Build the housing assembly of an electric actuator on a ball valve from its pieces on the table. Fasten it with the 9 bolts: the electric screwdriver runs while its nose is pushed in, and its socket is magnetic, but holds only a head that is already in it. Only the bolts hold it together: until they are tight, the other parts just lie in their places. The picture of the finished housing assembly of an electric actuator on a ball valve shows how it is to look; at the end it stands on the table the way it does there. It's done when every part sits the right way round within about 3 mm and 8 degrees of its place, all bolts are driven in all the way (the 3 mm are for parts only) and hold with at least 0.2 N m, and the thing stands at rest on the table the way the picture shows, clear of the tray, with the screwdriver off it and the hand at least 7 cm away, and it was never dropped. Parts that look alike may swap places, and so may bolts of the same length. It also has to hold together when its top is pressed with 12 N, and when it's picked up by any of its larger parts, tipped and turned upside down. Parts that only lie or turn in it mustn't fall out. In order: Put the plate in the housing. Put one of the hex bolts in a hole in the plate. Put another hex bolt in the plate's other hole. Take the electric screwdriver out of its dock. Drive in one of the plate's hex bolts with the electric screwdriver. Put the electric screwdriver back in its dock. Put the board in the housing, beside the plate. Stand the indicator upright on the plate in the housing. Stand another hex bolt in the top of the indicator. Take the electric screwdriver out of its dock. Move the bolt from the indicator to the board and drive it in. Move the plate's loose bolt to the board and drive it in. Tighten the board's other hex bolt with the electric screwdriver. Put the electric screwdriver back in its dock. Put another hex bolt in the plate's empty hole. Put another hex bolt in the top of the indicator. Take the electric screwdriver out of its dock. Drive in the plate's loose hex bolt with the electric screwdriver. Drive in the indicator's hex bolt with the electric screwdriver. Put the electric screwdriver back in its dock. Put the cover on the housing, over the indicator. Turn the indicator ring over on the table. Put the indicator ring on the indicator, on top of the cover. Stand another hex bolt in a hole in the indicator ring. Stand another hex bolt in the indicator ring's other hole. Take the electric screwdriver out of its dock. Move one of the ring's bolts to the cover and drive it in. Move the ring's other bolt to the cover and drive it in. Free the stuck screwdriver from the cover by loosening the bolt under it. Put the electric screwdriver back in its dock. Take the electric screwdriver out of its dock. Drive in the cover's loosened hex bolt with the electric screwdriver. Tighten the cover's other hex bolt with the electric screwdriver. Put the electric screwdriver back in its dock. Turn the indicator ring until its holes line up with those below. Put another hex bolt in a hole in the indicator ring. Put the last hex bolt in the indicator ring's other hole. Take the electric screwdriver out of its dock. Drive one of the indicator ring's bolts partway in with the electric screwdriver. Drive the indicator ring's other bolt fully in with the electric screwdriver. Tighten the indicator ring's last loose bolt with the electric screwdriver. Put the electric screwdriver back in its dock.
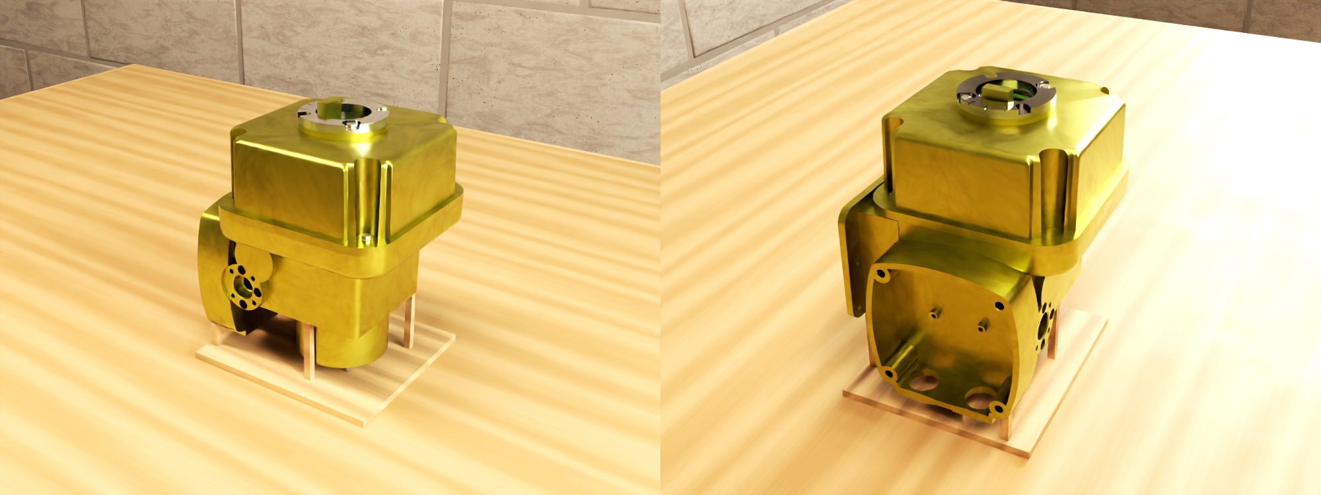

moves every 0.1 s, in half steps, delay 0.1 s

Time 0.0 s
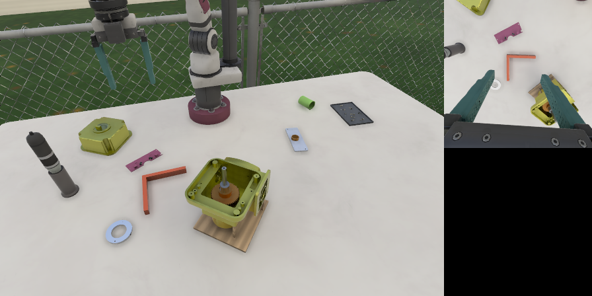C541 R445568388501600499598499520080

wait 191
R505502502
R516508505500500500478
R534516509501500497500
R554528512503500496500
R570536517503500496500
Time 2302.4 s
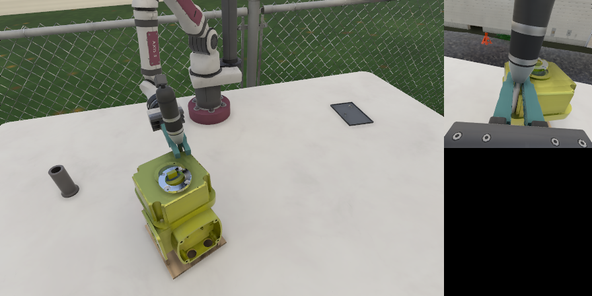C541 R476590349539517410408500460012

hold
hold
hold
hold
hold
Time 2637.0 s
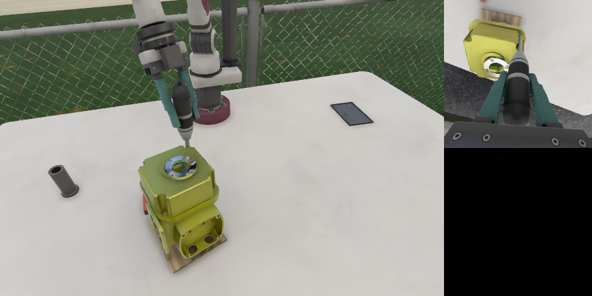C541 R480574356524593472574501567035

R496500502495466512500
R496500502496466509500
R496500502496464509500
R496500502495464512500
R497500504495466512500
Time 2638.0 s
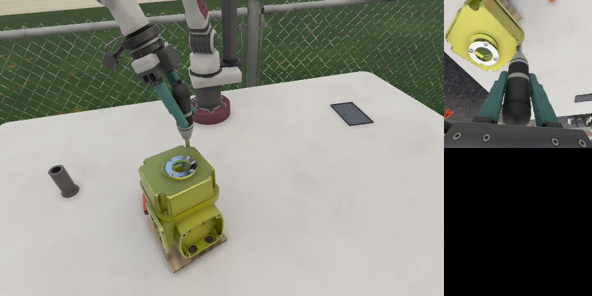C541 R480574359537593493519500598035

R496498500491478509500
R496498497
hold
hold
hold
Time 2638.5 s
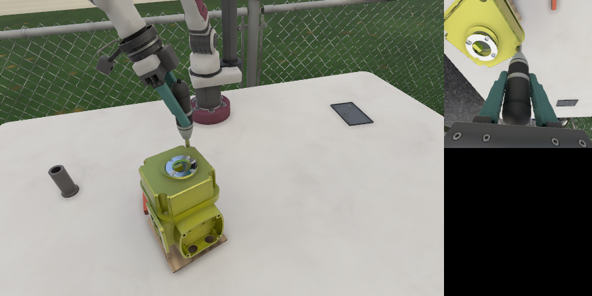C541 R480574359537593497507501600035

hold
hold
hold
R498498496492500507500
hold
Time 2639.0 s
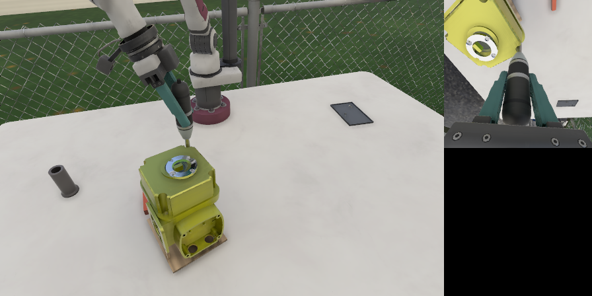C541 R480574359537593498507500600035

hold
hold
hold
hold
hold
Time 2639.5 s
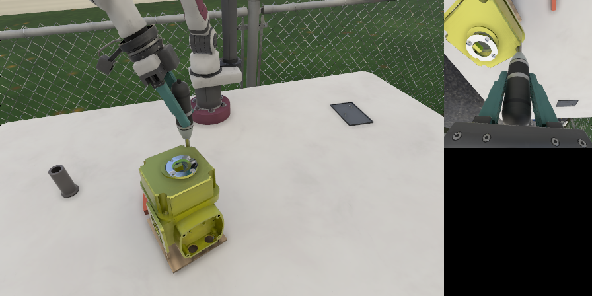C541 R480574359537593498507500600035

hold
hold
hold
hold
hold
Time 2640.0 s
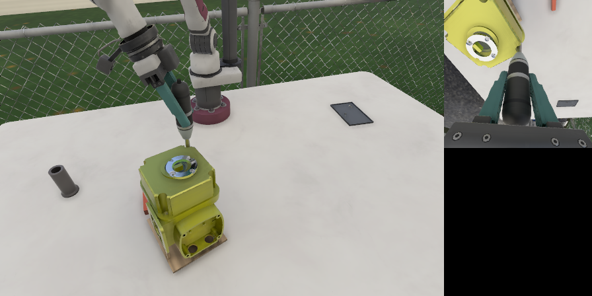C541 R480574359537593498507500600035

hold
hold
hold
hold
hold
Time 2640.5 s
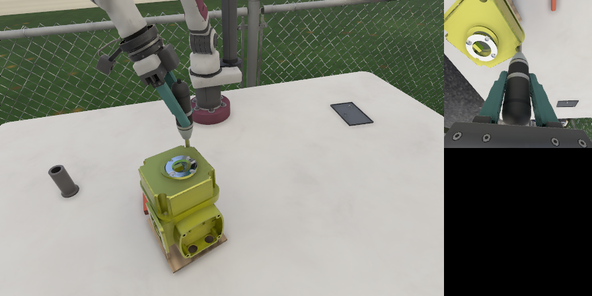C541 R480574359536593498507500600035

hold
hold
hold
hold
hold
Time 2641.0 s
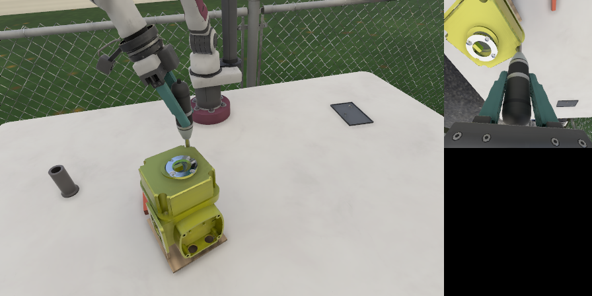C541 R480574359537593498507500600035

hold
hold
hold
hold
hold
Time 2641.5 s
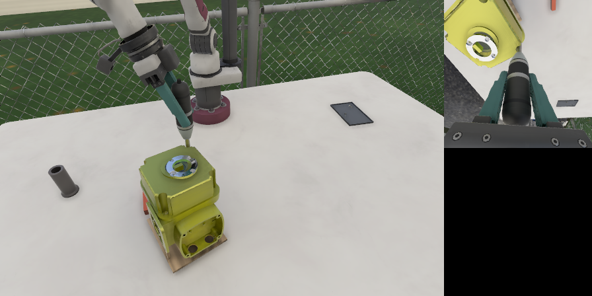C541 R480574359536593498507500600035

hold
hold
hold
hold
R496500497
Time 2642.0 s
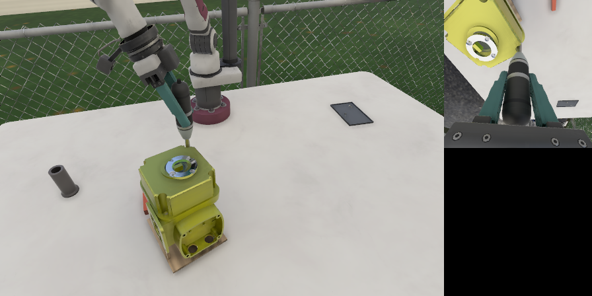C541 R480574359536593497507500600035

R496498497
hold
hold
R498498496
hold
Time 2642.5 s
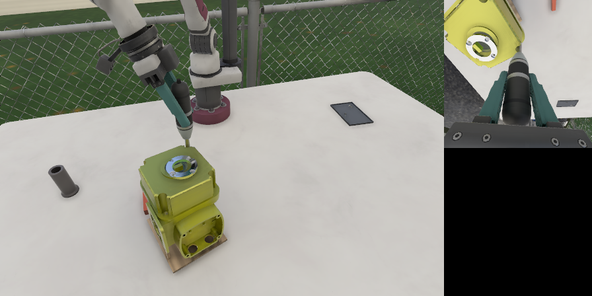C541 R480574359537593498507500600035

hold
hold
hold
hold
hold
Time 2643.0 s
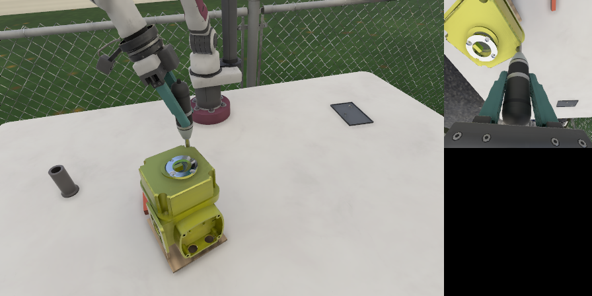C541 R480574359536593498507500600035

hold
hold
hold
hold
hold
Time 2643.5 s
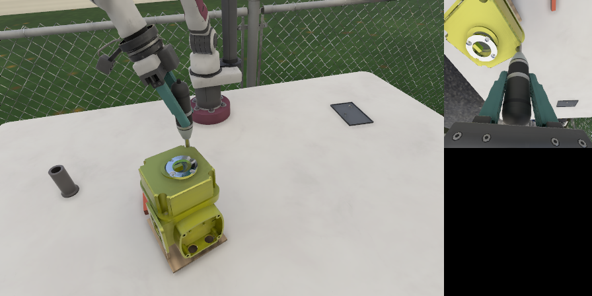C541 R480574359536593498507500600035

hold
hold
hold
hold
hold
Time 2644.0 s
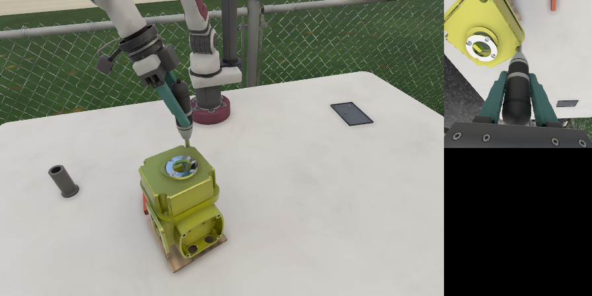C541 R480574359536593498507500600035

hold
hold
hold
hold
hold
